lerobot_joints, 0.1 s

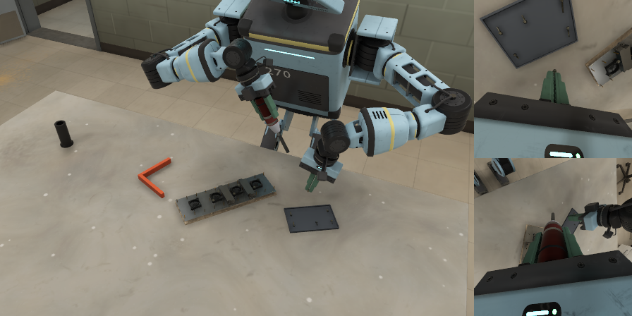R joints 106 26 -65 123 -91 82 -76, 381 17 243, 0 50 -86, 17 85 50, 36. L joints 113 51 -99 115 -93 68 60, 451 189 68, 0 -22 -98, -6 -97 22, 2. Torso joints 387. Base. Camera 1352 357 921, -70 -32 -64, -42 91 0
{"right_j1.pos": 106.2, "right_j2.pos": 26.2, "right_j3.pos": -64.7, "right_j4.pos": 123.0, "right_j5.pos": -90.8, "right_j6.pos": 82.3, "right_j7.pos": -76.3, "right_grip.pos": 33, "left_j1.pos": 113.3, "left_j2.pos": 51.5, "left_j3.pos": -99.2, "left_j4.pos": 115.5, "left_j5.pos": -93.2, "left_j6.pos": 67.8, "left_j7.pos": 60.2, "left_grip.pos": 2, "t1.pos": 386.8, "forward.pos": 0.0, "left.pos": 0.0, "turn_left.pos": 0.0}

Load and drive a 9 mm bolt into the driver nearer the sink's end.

{"right_j1.pos": 106.3, "right_j2.pos": 26.2, "right_j3.pos": -64.5, "right_j4.pos": 123.0, "right_j5.pos": -90.6, "right_j6.pos": 82.3, "right_j7.pos": -76.3, "right_grip.pos": 24, "left_j1.pos": 110.6, "left_j2.pos": 55.3, "left_j3.pos": -97.2, "left_j4.pos": 119.1, "left_j5.pos": -91.8, "left_j6.pos": 62.1, "left_j7.pos": 40.9, "left_grip.pos": 0, "t1.pos": 386.8, "forward.pos": 0.0, "left.pos": 0.0, "turn_left.pos": 0.0}
